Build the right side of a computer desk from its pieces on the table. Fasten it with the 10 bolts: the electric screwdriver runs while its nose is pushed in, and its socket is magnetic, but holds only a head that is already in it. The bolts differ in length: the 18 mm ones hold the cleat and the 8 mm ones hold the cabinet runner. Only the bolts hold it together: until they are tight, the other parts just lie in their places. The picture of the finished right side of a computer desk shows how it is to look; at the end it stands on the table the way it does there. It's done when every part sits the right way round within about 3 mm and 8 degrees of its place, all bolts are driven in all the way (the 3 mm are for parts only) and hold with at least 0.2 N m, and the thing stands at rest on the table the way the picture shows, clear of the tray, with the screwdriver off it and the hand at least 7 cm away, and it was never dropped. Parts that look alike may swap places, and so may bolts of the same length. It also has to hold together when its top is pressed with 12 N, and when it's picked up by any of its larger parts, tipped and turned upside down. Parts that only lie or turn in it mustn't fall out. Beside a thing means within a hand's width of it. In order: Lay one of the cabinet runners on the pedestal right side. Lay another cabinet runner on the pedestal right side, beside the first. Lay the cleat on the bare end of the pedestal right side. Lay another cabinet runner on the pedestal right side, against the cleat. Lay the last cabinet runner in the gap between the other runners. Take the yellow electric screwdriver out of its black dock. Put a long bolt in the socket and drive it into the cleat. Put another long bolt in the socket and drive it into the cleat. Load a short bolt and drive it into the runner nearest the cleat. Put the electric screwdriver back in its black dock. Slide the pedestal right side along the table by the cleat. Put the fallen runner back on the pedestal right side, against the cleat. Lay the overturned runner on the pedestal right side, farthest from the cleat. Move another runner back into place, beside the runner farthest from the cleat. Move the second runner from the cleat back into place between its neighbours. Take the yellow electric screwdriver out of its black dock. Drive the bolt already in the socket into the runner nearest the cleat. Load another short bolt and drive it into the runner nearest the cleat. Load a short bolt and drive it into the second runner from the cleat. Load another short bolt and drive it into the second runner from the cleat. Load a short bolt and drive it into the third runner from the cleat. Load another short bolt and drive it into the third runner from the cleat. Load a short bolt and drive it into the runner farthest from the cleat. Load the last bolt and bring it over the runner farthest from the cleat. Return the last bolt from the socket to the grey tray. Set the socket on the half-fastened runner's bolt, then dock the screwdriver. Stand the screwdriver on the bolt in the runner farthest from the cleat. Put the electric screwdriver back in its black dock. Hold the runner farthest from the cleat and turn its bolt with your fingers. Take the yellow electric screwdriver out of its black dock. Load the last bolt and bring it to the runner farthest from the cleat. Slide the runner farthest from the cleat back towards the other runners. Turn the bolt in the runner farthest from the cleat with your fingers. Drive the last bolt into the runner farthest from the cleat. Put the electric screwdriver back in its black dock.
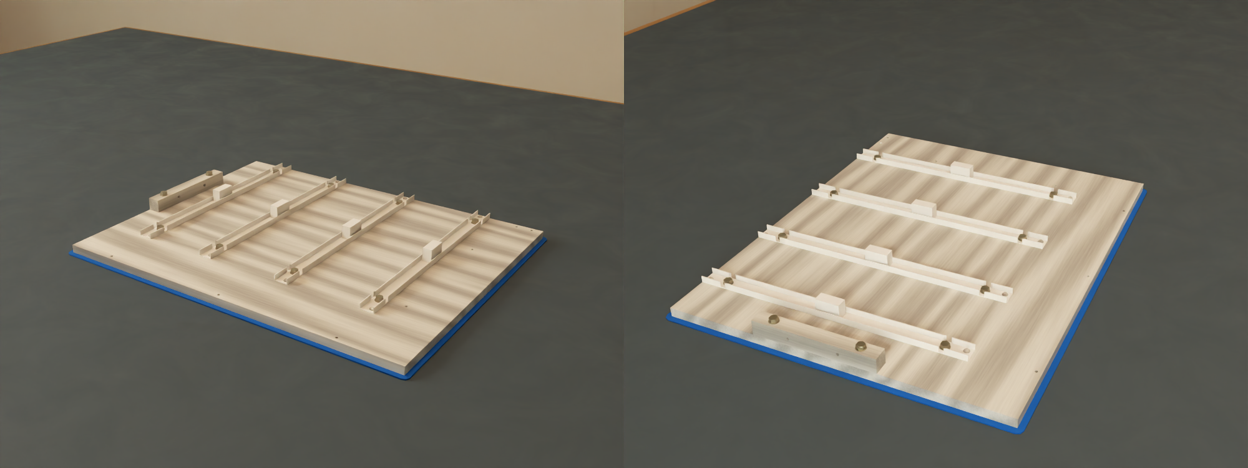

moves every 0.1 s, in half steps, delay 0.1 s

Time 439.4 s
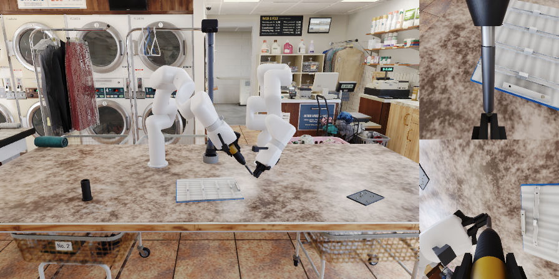C516 R527598554556579526417556509036e447528632 L556633568442577473458500591002e584515659

R507496504
R505498503504506501500
R503500503512516503500
R503502503517526506500
R503502503521530507500
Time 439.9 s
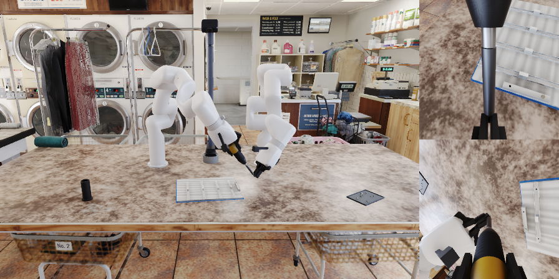C516 R528598555556579526417552519036e448528633 L556633568442577473458500591002e584515659

R504502501521530507500
R504502501523530508500
R503500503520530509500e511502505
R503500503520530509500
R504500501520530509500
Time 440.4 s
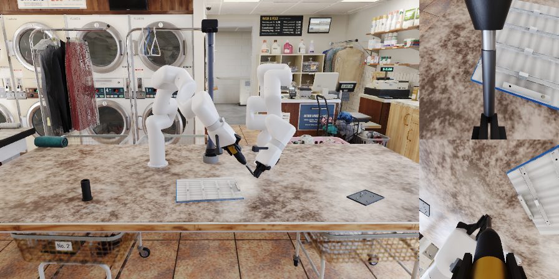C516 R528598555555579526422538550036e449528633 L556633568442577473458500591002e584515659

R502500500523530508500
R502500500521530507500
R502500500520530509500
R502500500520530509500
R502500500521530507500
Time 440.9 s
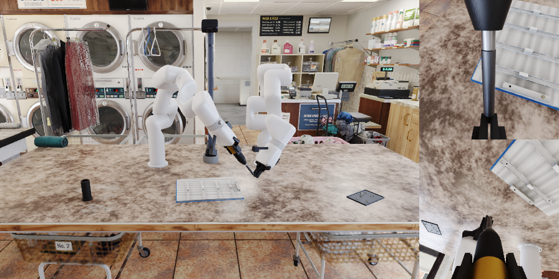C516 R528598555555579526437519576036e450529634 L556633568442577473458500591002e584515659

R502500500521530507500
R502500500520530509500
R502500500517524506500
R500498500
R500498500502504499500
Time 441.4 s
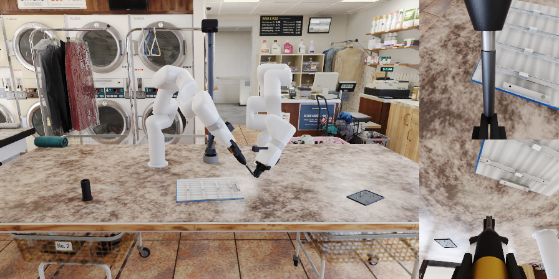C516 R528598555555579527457500590036e450529634 L556633568442577473458500591002e584515659

hold
hold
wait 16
L498500500500500500514
L498500500500500500508
hold
